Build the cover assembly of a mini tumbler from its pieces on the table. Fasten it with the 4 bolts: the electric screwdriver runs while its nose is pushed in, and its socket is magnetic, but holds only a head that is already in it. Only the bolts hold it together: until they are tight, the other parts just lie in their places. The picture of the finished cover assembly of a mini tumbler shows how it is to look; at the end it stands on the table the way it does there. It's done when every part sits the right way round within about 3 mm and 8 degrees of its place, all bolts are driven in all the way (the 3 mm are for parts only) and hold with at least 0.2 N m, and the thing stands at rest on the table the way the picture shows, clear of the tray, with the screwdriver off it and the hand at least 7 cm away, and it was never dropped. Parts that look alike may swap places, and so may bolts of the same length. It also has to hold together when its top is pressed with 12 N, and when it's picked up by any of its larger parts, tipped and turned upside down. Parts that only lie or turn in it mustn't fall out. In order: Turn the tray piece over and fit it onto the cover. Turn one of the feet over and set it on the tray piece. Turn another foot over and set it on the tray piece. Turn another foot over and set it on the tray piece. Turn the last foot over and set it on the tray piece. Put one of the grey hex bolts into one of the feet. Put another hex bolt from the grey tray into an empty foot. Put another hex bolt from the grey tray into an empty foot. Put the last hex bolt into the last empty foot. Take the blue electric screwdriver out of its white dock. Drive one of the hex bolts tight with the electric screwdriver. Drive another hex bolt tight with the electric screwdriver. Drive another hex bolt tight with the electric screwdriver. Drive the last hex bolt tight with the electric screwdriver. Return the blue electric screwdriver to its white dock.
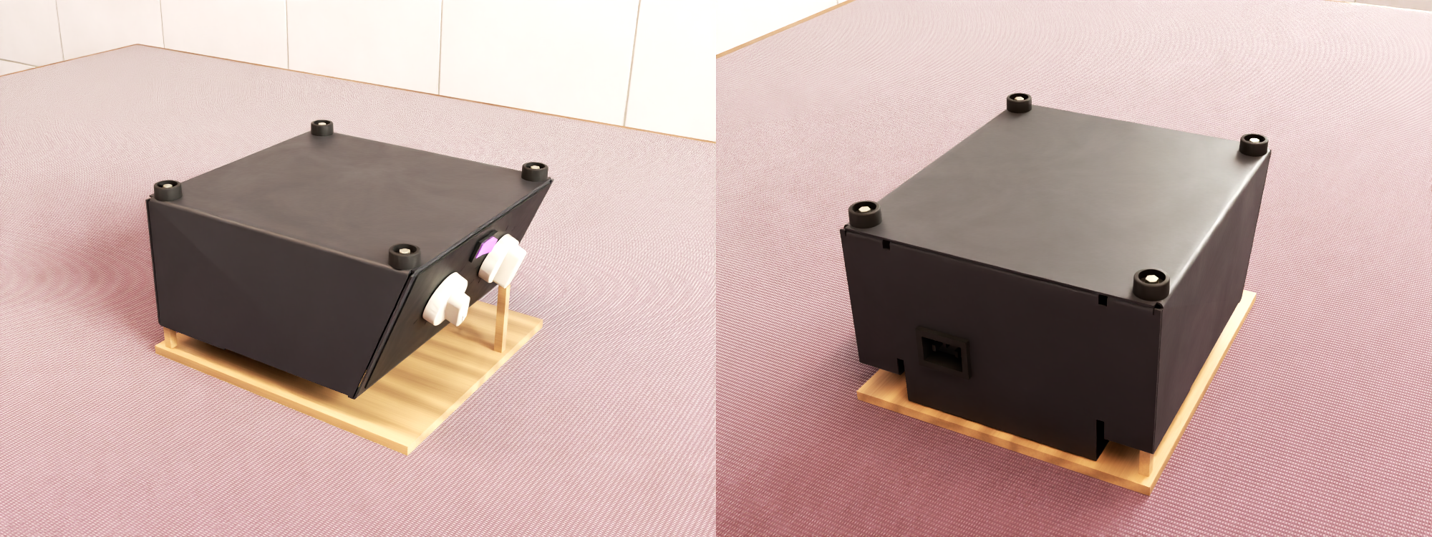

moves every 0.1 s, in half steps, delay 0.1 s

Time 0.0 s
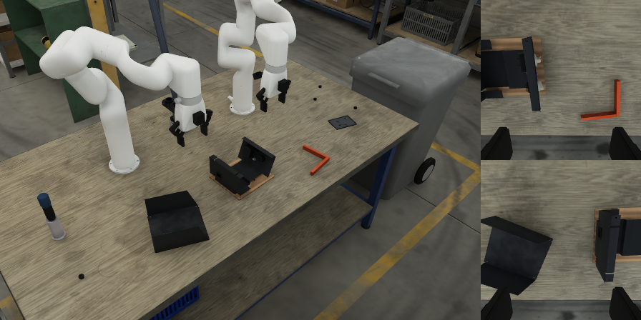C541 R459724536500600500576500565089e357658568 L531725589500600500576500565089e511654694

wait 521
R500500500500500500497
R498504499500506500500
R495510495500514500487
R489524491500532500500
R482536486500548500481
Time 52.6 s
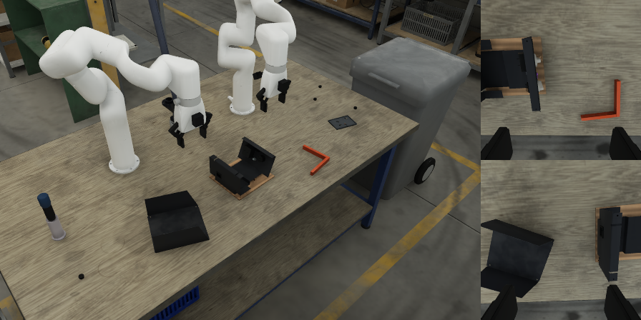C541 R457728534500600500585500553074e357658569 L531725589500600500576500565089e511654694

R474546482500562500500
R469550477500572500480
R469554477500576500500
R467558478500576500481
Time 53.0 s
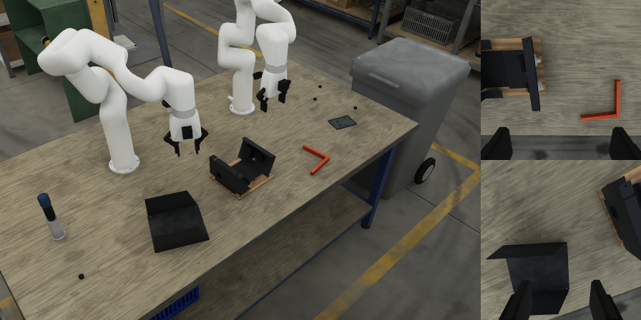C541 R452737530500600500599500511050e356658573 L531725589500600500576500565089e511654694

R467560478499576498500
R466562476499578498484
R469560477498578501500
R469560477498578501494
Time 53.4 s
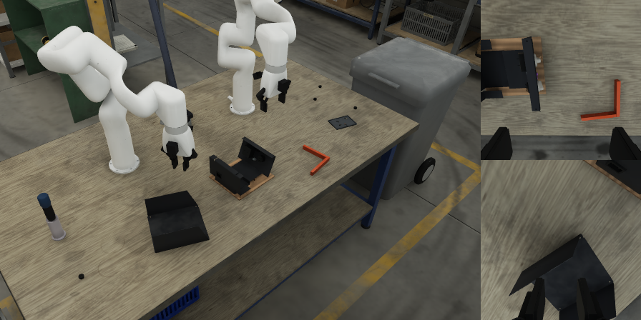C541 R445749525500600500590500457029e358657577 L531725589500600500576500565089e511654694

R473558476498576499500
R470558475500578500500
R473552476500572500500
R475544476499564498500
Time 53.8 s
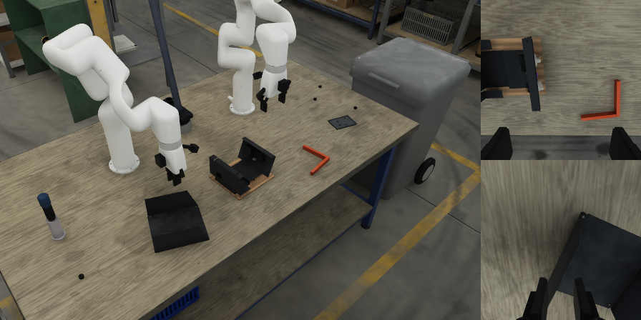C541 R439762519500600500550500414026e363655579 L531725589500600500576500565089e511654694

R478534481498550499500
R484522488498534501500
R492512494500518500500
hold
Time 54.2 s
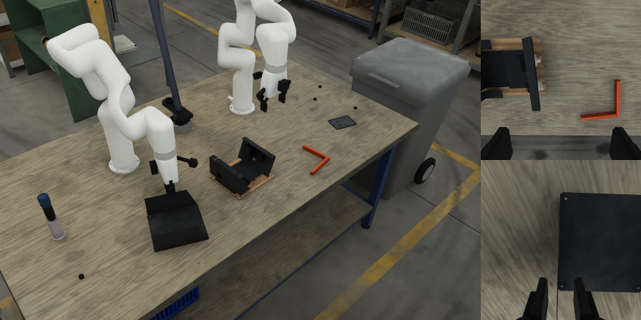C541 R437766517500600500531500405026e367655579 L531725589500600500576500565089e511654694

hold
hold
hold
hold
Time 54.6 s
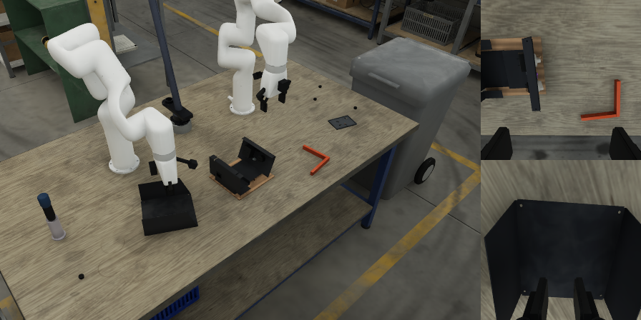C541 R436766517500600500531500405026e367655579 L531725589500600500576500565089e511654694

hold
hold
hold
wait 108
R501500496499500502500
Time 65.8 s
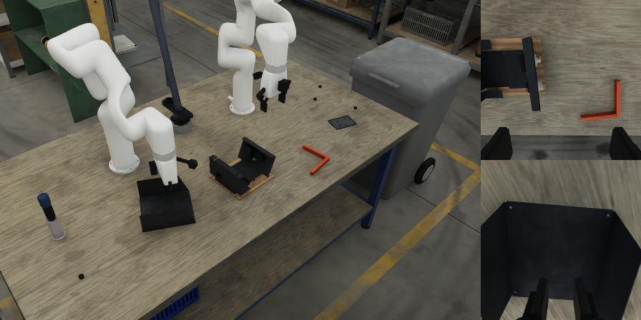C541 R436766517500600500531500405026e367655579 L531725589500600500576500565089e511654694

R501500487498502507500
R503500474497504513500
R505498459496504518500
R509498450494504524500
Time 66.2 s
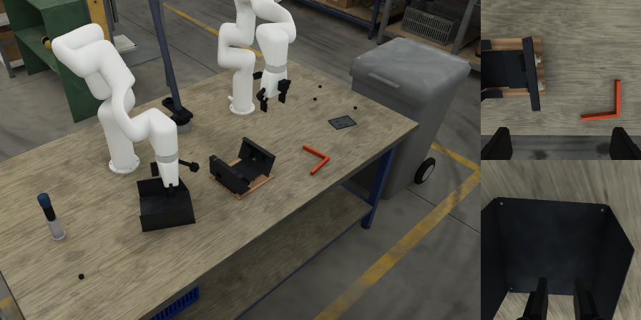C541 R437766512492600498529501404026e374654577 L531725589500600500576500565089e511654694

R512496439491506529500
R515496442493508529500
R511496447494508524500
R506496461495504520500
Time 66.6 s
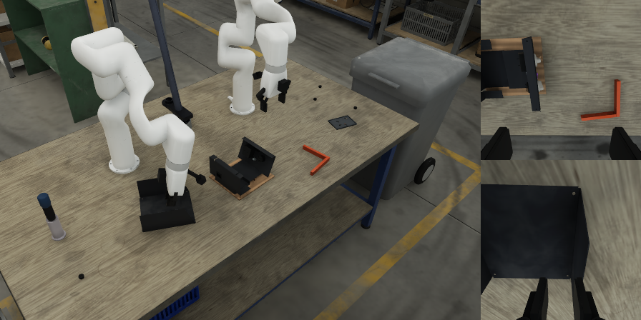C541 R440765501474596494524501403026e391655572 L531725589500600500576500565089e511654694

R503496474495502514500
R503498487498502507500
hold
hold
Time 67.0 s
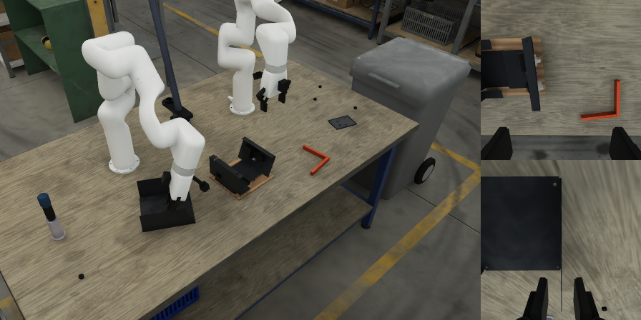C541 R441765497467594493523500403026e397657571 L531725589500600500576500565089e511654694

hold
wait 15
R498506501
R496514499
R489530499
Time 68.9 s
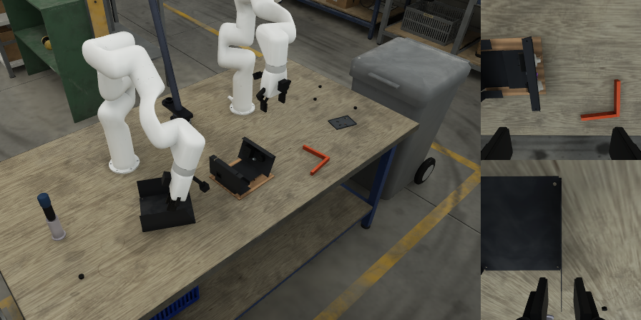C541 R440766497467594493523500403026e397657571 L531725589500600500576500565089e511654694

R484542496
R479552498
R480552495
R481552497e526510495
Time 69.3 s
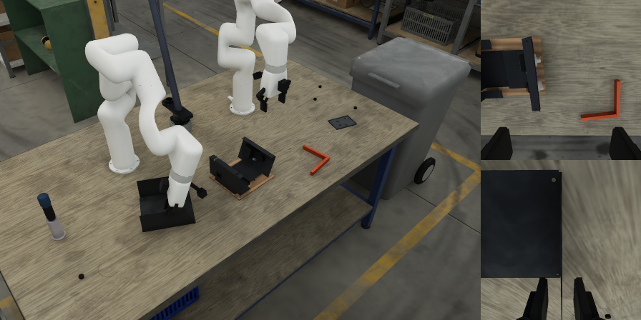C541 R437774496467594493522501403026e401658569 L531725589500600500576500565089e511654694

R483544498
R489532499
R495516497498500499500
R498506501
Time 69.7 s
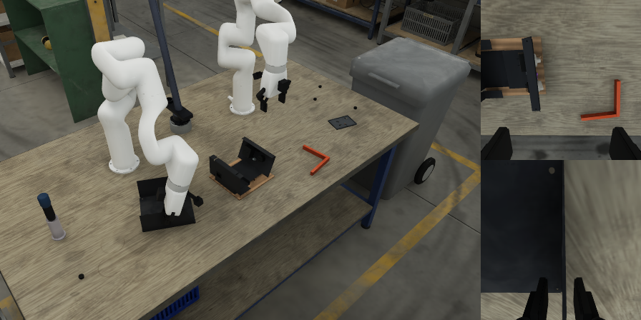C541 R434782496467594493522500403026e405660568 L531725589500600500576500565089e511654694

R498502501
hold
R500500500500500500474
hold
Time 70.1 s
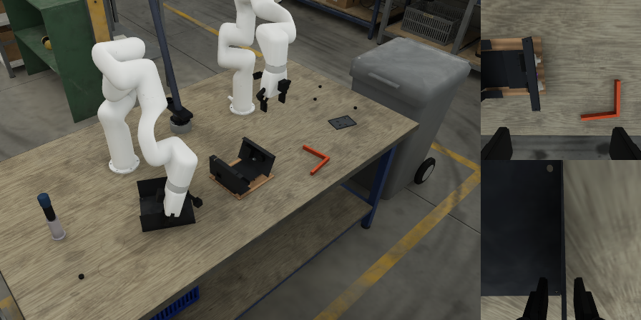C541 R434783496468594492523500403026e405660568 L531725589500600500576500565089e511654694

hold
hold
hold
hold
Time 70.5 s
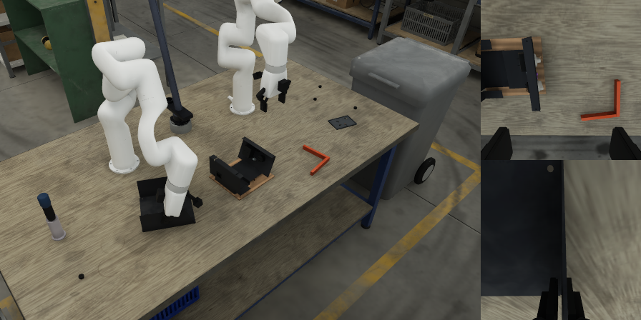C541 R434783496468594492523500403001e405660568 L531725589500600500576500565089e511654694

hold
hold
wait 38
L498496499500494500500
L495490495501484502495
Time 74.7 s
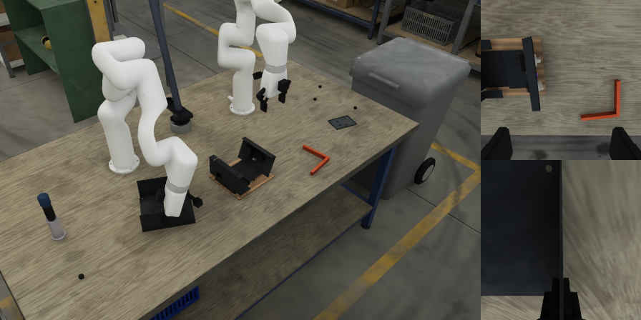C541 R434783496468594492523500403001e405660568 L531725589500600500576500566089e511654694

L489480489502468506500
L483472482502452508490
L475464476502440508500
L470462475505432509496
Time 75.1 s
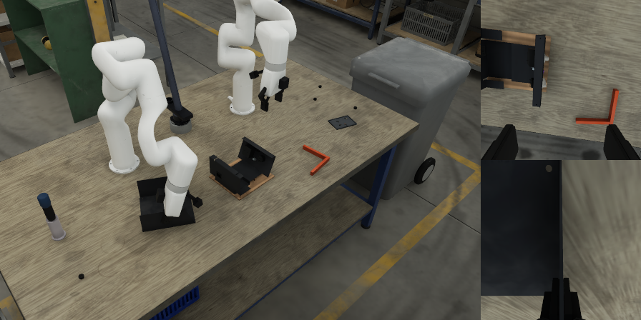C541 R434783496468594492523500403001e405660568 L528720586496600500556502583079e509654690

L471460471507426511500
L471462469509424512495
L473466468509426512500
L471466469509424510495
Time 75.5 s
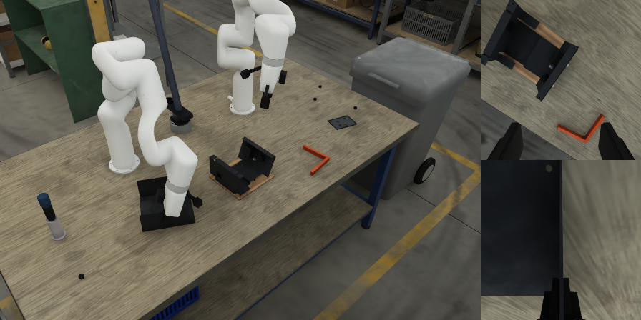C541 R434783496468594492523500403001e405660568 L522713580489599501507500600069e508654683

L469470469511426509500
L467472472513426511495
L472478472515426510500
L470482473517428510495
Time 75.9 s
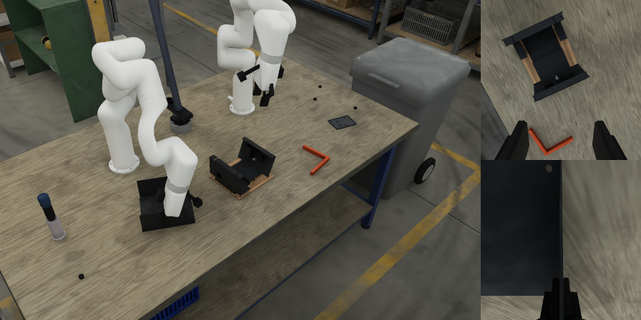C541 R434783496468594492523500403001e405660568 L516706573480598501450489586059e506655676

L469484471517428510500
L472484472518428512495
L474482472520426511500
L474484472522428511496
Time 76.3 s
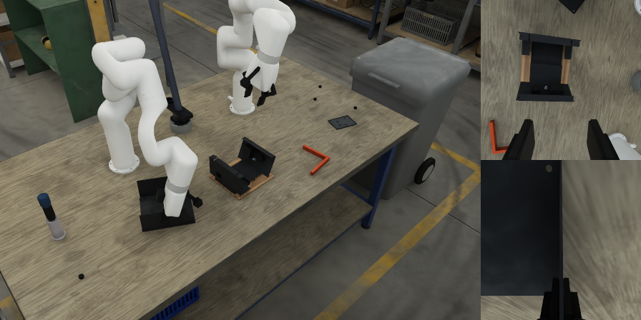C541 R434783496468594492523500403001e405660568 L511703568473596501419477554048e505657669

L471484471524428510500
L474484472525428510495
L474486472525430510500
L471486471527430509495e488516464
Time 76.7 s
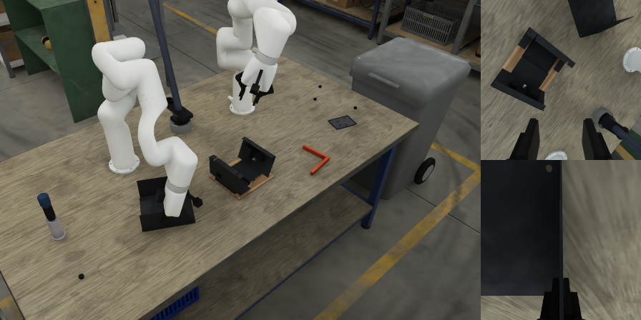C541 R434783496468594492523500403001e405660568 L504699561465594501406465496039e505659662

R500494500 L472486472529430509500
R500488500 L468486474529432509496
R502474501 L470484473532432510500
R502462501499502498500 L471488471534432509500
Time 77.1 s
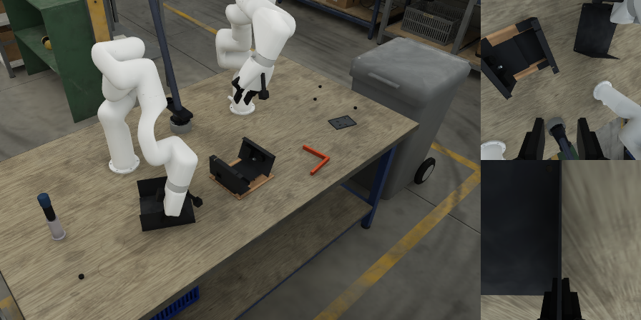C541 R434782496468594492523499403001e403659569 L499696556459591501420464452029e503663654

R504442505496506493500 L473490470534434509500
R502432514493512489500 L471488471534432509497
R505424526487520483500 L476490471536434509500
R505420534484526478500 L474492472538436510500
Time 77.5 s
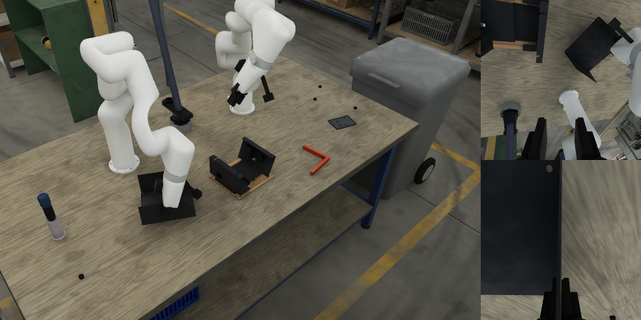C541 R435771498473595487517491402001e388655573 L494694550452588501455477414026e504668647

R506414538482528472500 L474498472540436510500
R507412540481530470500 L471500471540436510500
R503416541485530469500 L469504469542438509500
R501420543487530468500 L471506469544438509500
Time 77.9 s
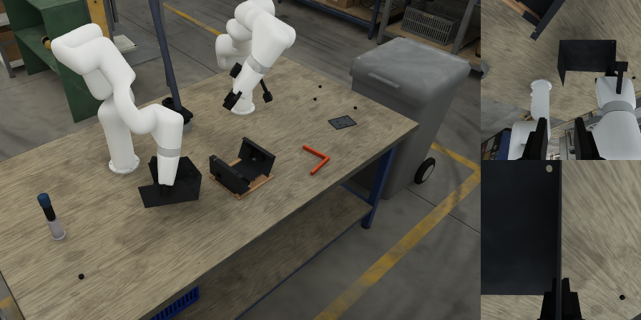C541 R435754506489597476492475403001e360656581 L488693544445584502499502400026e506674639

R504424546487530466500 L469508469544438509500
R509428549486530464500e405544549 L469508469544438509500
R510434551490528463500 L471512471544444509500
R509438549492526463500 L479512477539452508500
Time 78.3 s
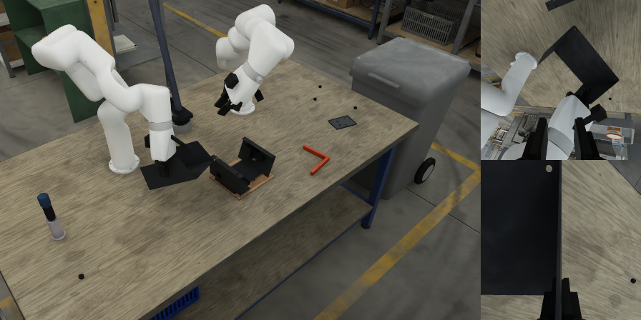C541 R436740515507594466465470411001e340665592 L482695538439579502540533414026e508681632

R507442550493526460500 L483510484529462507500
R505444550495526460500 L487502489518476505500
R510446551497526459500 L494502493509488502500
R516448552497526459500 L499506496504496501500
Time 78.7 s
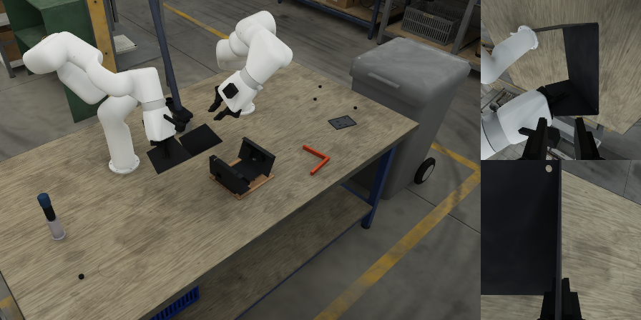C541 R437729526524587458442479422001e327678602 L479696534435576502556549433026e508684631

R518454549498522461500
R515462541499518465500
R510472530500514471500 L502502499
R508480521501508479500
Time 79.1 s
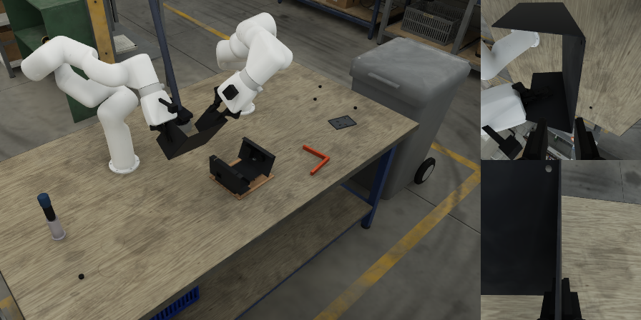C541 R440720536539578451425495434001e321689608 L479697534435576502556550434026e508684630

R503490512501504489500
hold
hold
R500494500502500493500
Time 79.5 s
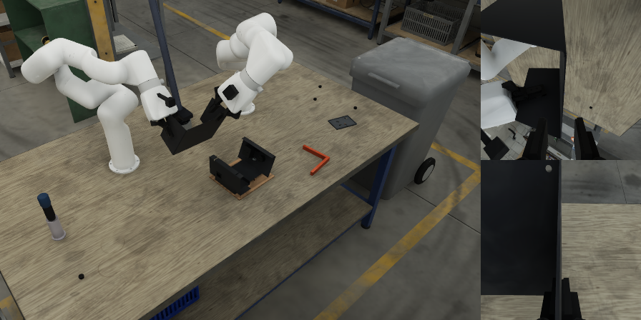C541 R440720537540577450424498435001e320691609 L479697534435576502556550434026e508684630

hold
hold
hold
hold
hold
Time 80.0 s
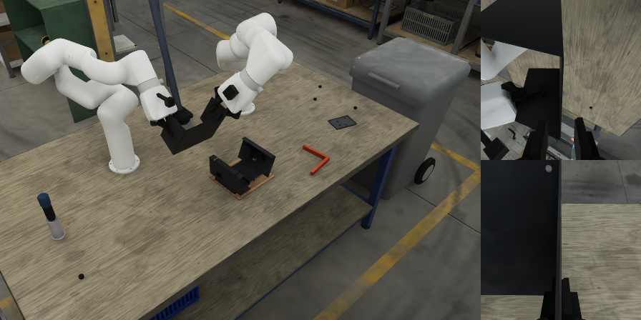C541 R440719537541577451424499435001e319691609 L479697534435576502556550434026e508684630

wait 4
R500496500503500495500
hold
hold
hold
R501498502
hold
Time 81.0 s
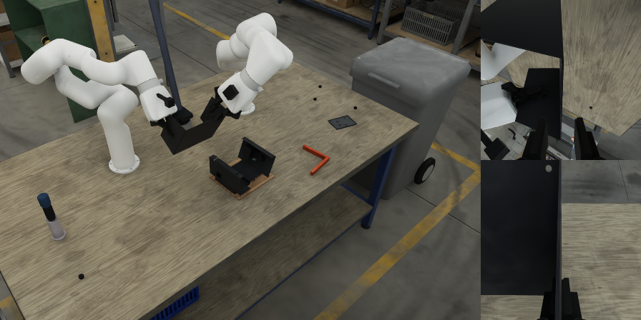C541 R440719537542577451424500435001e319691609 L479697534435576502556550434026e508684630

hold
hold
L498504499
L492508500501500502500
R500496500 L484518500
